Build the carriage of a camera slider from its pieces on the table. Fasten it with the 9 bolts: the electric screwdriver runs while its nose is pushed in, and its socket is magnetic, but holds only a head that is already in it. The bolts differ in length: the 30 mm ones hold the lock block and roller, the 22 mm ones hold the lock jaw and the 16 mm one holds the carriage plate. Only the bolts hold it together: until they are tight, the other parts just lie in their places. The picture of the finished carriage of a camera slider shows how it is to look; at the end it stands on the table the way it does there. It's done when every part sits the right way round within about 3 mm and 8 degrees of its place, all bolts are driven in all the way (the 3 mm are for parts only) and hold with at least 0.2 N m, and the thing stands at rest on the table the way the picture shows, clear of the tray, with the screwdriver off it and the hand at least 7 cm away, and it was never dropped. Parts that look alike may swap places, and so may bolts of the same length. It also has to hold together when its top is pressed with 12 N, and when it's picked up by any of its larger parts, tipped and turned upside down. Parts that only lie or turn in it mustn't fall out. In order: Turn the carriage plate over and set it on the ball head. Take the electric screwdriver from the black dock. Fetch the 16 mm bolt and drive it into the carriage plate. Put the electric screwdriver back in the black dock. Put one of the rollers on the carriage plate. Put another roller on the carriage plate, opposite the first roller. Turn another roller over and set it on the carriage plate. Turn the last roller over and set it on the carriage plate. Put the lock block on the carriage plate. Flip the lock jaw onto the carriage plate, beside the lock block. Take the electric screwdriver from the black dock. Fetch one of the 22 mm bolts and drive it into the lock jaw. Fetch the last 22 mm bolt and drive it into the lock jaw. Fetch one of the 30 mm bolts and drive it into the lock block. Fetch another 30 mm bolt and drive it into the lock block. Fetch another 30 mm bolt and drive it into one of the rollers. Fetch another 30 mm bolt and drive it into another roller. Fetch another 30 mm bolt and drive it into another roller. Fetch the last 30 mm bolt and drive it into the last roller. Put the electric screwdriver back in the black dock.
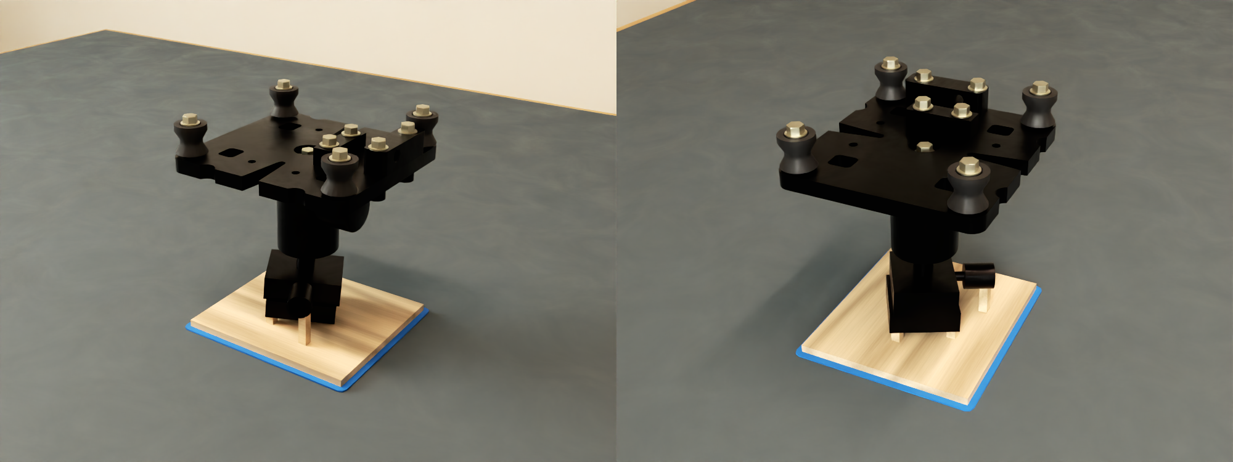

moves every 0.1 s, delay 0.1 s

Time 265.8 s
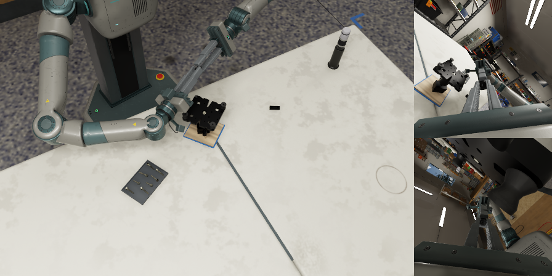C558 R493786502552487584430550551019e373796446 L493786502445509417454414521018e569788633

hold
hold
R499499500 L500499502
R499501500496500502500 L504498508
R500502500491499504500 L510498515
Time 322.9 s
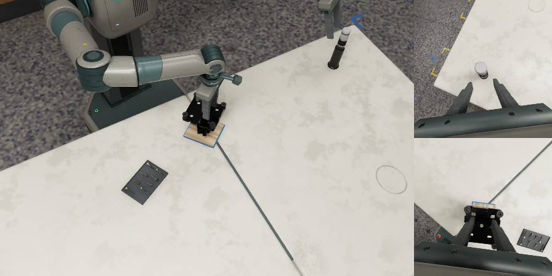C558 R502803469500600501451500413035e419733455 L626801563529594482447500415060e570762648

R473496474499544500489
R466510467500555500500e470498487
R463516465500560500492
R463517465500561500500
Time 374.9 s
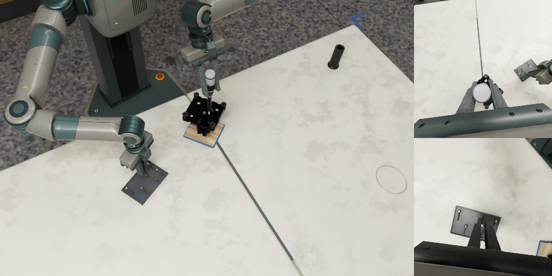C558 R445836426500600500546500589010e361772441 L504773465517594472414500449033e544729549

hold
L500500501
L500502501
L500505502
L500506502
L500506502
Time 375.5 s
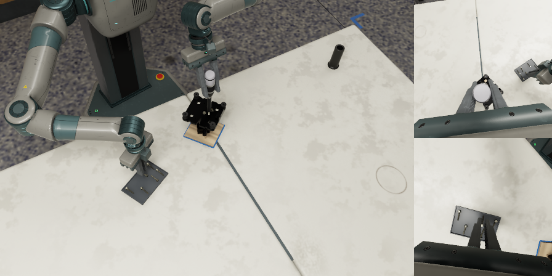C558 R445836426500600500546500589010e361772441 L504775465517594472414500449033e545730549

L500505501
L500505501
L500505501
L500506502
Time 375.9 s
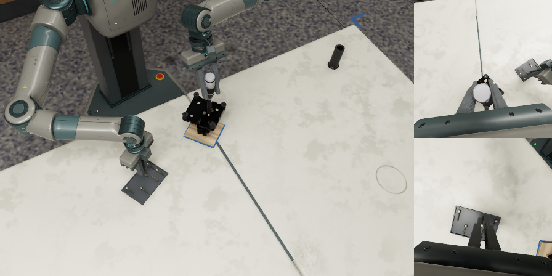C558 R445836426500600500546500589010e361772441 L504777465517595472414501449033e545732549

L500506502
L500506502
L500506502
L500507501
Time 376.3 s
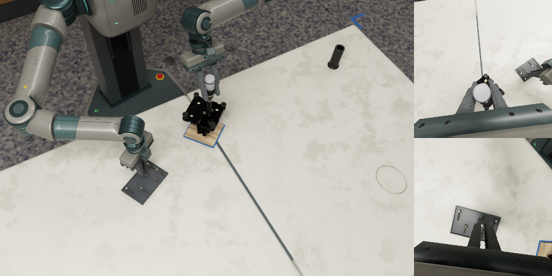C558 R445836426500600500546500589010e361772441 L504779465517594472414500449033e545733549

hold
hold
hold
hold
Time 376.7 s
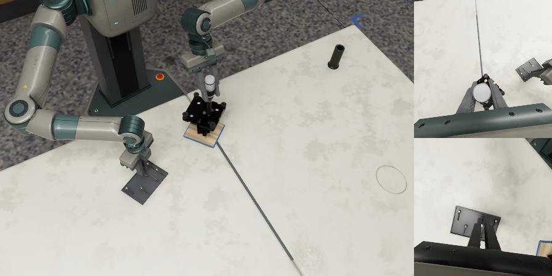C558 R445836426500600500546500589010e361772441 L504780465517594472414500449033e545733549

hold
hold
hold
L500504502
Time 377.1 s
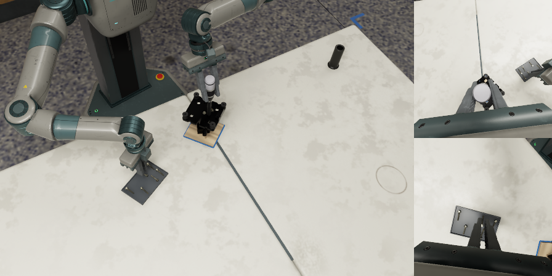C558 R445836426500600500546500589010e361772441 L504780465517594472414500449033e545733549

R501502500
R501505500
R501508500 L500504501500500500500
R501509500 L500505501
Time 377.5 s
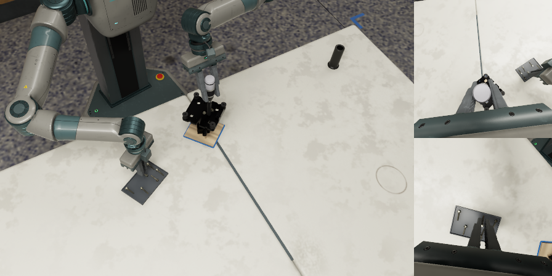C558 R445837426500600500546500589010e361772441 L504780465517594472414500449033e546733549

R501509500
R501508500
R501505501
hold
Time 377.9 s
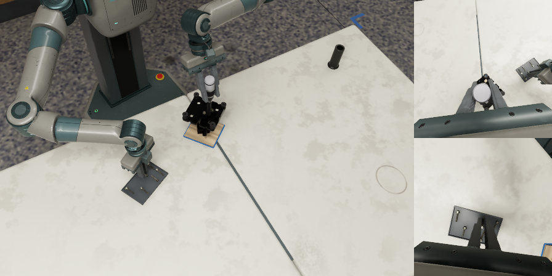C558 R445840426500600500546500589010e362774441 L504780465518594472414500449033e546733549

L500504501
hold
R500499501499500500490 L500505501
hold
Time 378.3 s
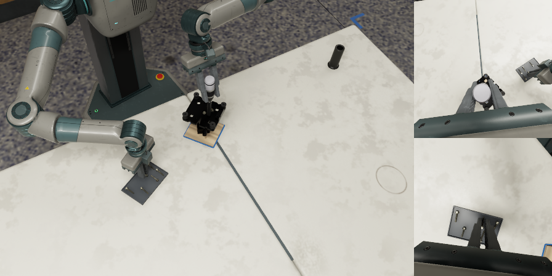C558 R445841426500600500546500589004e362774441 L504781465518594472414500449033e546734549

hold
hold
hold
L500504501
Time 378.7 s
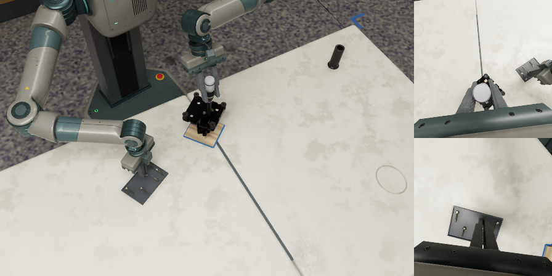C558 R445841426500600499546500589004e361774441 L504781465518594472414500449033e546734549

L500504501
hold
L500504501
hold
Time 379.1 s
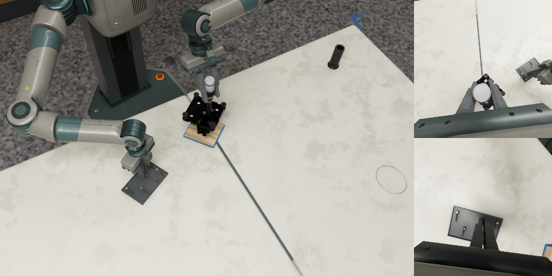C558 R445841426500600499546500589004e361774441 L504781465518594472414500449033e546734549

L500504501
R500497501
R500490501e503493499 L500504501
R501481501501499500500
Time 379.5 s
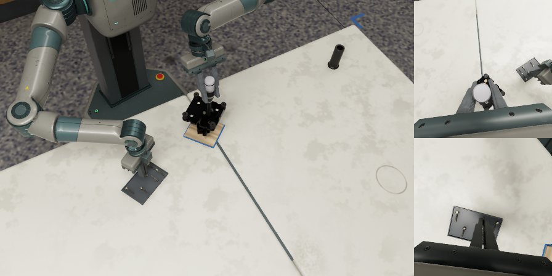C558 R445840426500600499546500589004e361773441 L504781465518594472415500448033e546734549

R503470502501497499500 L500504501
R509464503502493496500
R522462507504483489500 L500505502
R535464511506473483500
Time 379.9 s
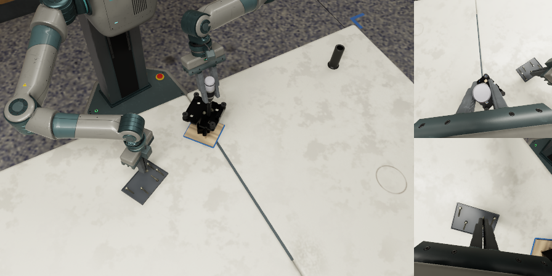C558 R448829427505600502538496592004e361769441 L504781465518594472414500449033e546734549

R545466513507466477500
R550469514507464475500 L500504501
R551470513505464473500
R551469513503465471500
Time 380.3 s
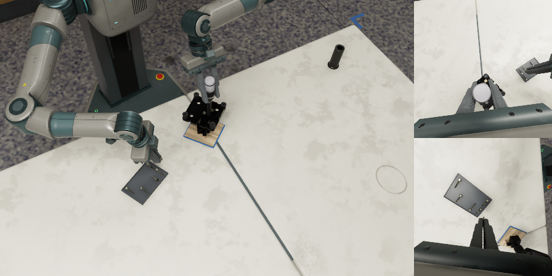C558 R464818431528595517495483599004e364770441 L504782465518594472414500449033e546734549

R551468514501466469500
R550467515500467469500
R547466515499470471500
R541467515498476475500
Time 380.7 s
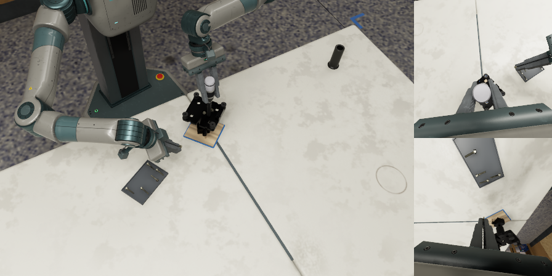C558 R481807436549580534453492588004e371774441 L504782465518594472414500449033e546734549

R530473512499485484500
R518481510499493492500
R509489506
R503495503
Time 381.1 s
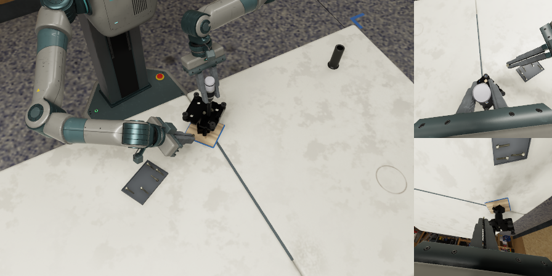C558 R489800439555573540441500580004e376775441 L504782465517594472414500449033e546734549

hold
R500499501
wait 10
L500504501
hold
hold
hold
hold
hold
hold
hold
hold
hold
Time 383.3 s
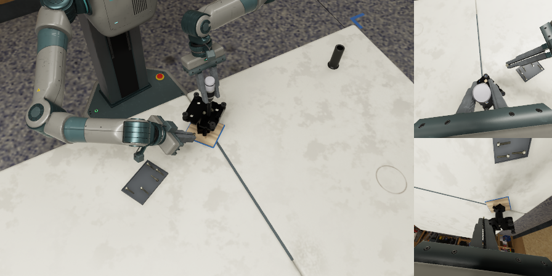C558 R489800439555573540441500581004e376775441 L504782465517594472414500449033e546734549

hold
hold
hold
hold
hold
hold
hold
L500504501
hold
hold
hold
hold
L500505501
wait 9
L500504501
hold
hold
hold
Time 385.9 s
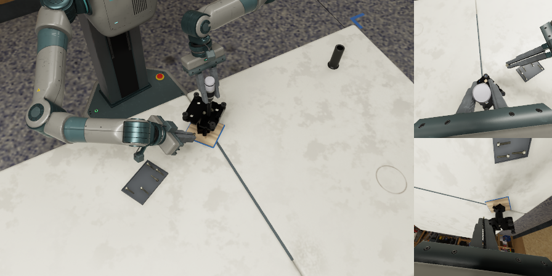C558 R489800439555573540441500581004e376775441 L504782465517594472414500449033e546734549

hold
hold
L500500501
L500495501
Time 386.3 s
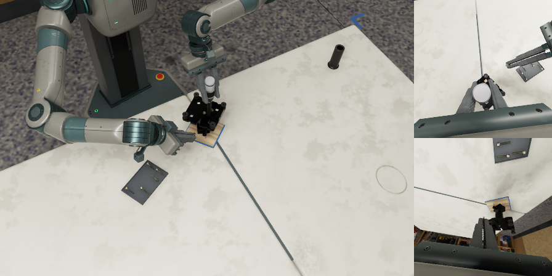C558 R489800439555573540441500581004e376775441 L504782465517594472414500449033e546734549

L501487501
L500480501
L501471500498502501500
L500467499496504502500
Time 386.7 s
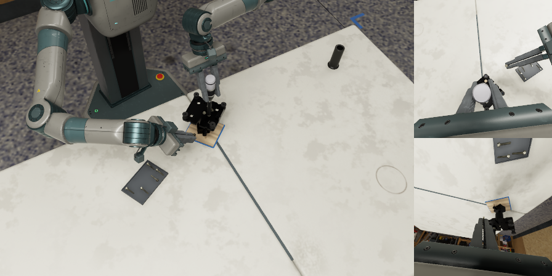C558 R489800439555573540441500581004e376775441 L504775464516594471414499450033e545731549

L501475494492509506500
L502485487488516511500
L504495483484521515500
L504498481481523517500
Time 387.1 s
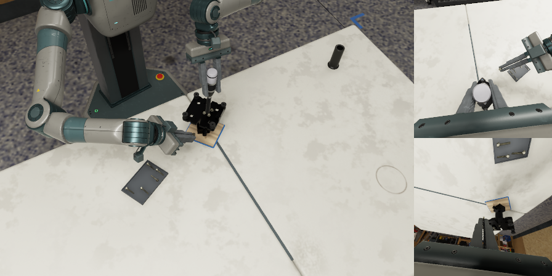C558 R489800439555573540441500581004e376775441 L505770461502591459408485464033e551735555

L503499482479523517500
L502500482477523516500
L502500483477522515500
L503500483477521514500
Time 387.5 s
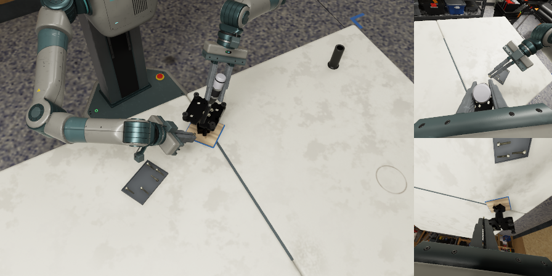C558 R489800439555573540441500581004e376775441 L506771454471576442407463496033e560752564

L503499486480518512500
L503499490484513509500
L501498495490508505500
hold
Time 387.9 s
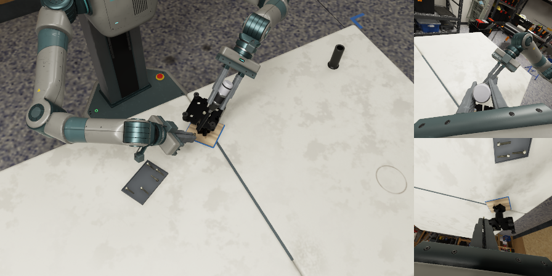C558 R489800439555573540441500581004e376775441 L507771450452558435414454522033e562766568

L500498501498501501500
hold
hold
hold
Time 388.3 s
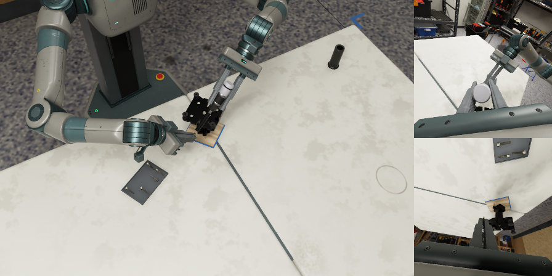C558 R489800439555573540441500581004e376775441 L507771450451558434415453523033e562767569

L499499501
hold
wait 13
R500498502
R502495504
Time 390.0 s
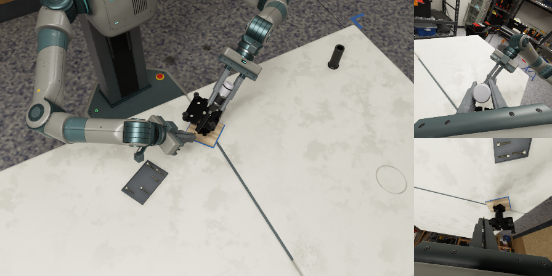C558 R489800439555573540441500581004e376775441 L507771449451558434415453523033e562767568

R504492505
R504492505
R503493504 L500498502501498501500
R503493504 L501498501505492504500
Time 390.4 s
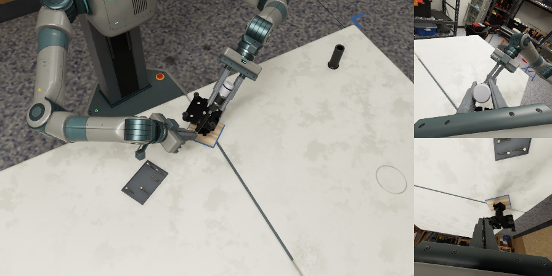C558 R490798440555573540441500581004e377774441 L507771449452558434415452521033e562767568

R503493504 L501499501509487506500
R502494503 L501499501512483508500
L501500501512482509500
L500502501513481509500
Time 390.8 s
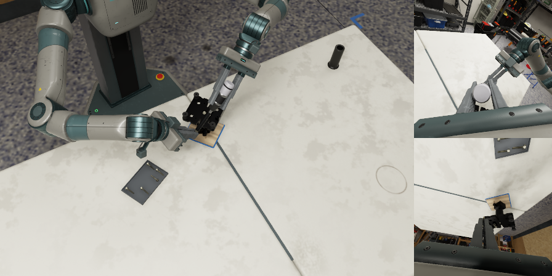C558 R491797441554574540441500581004e378773441 L508771449459562433418443498033e562763568

R501497502 L501502501513481509500
L500502501513481509500
L500502501513481509500
L500502501513481509500
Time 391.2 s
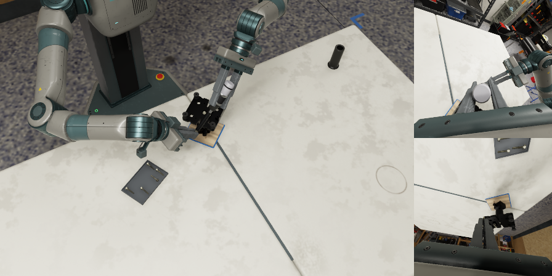C558 R491797441554574540441500581004e378773441 L509771450467568435428437471033e561758567

L500502502513481509500
L500502502513481509500
L500502502513481509500
L500502502513481509500
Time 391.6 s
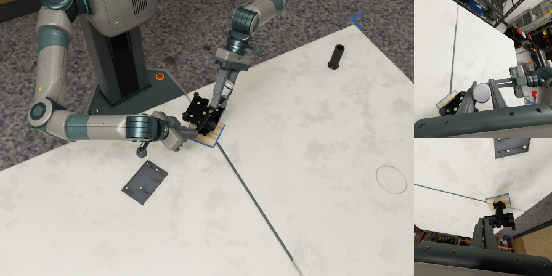C558 R491797441555574540441500581004e378773441 L509772450473574439442436449033e560754563

L500502502512481509500
L501501503512481509500
L501501503513481509500
L501501503513481509500
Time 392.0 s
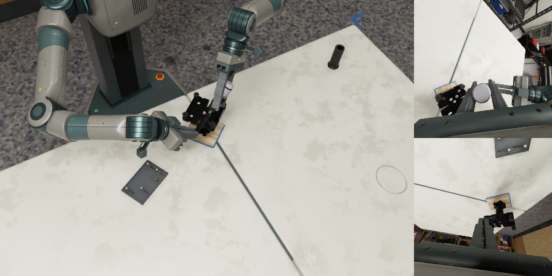C558 R491796441555573540441500581004e378773441 L510773450478581446466441427033e557750560

L500500503512483508500
L500500503507489505500
hold
hold
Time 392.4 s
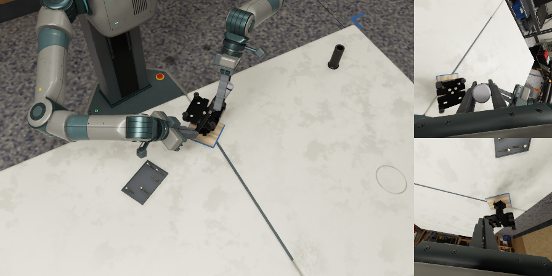C558 R491796441555573540441500580004e378773441 L510773451479584450479446419033e555748558

hold
hold
Re506510502 Le496512493
hold
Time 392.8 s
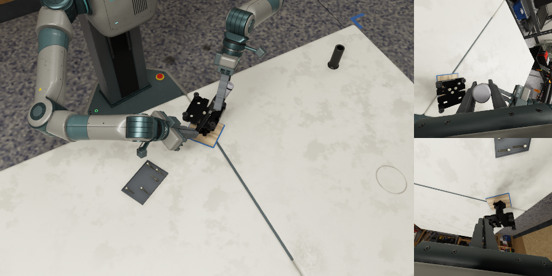C558 R491796441555573540441500580004e378774441 L510773451479584450479446419033e555748557

hold
hold
hold
hold
hold
